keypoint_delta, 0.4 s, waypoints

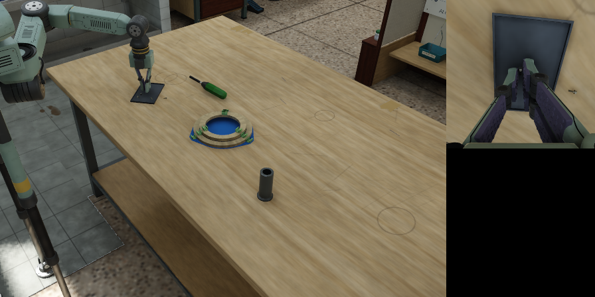R -307 896 1524, 0 100 0, 100 0 -9, 6. Base. Camera 927, 0 62 78, 100 0 0

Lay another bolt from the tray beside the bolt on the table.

R526499495509500510491500491
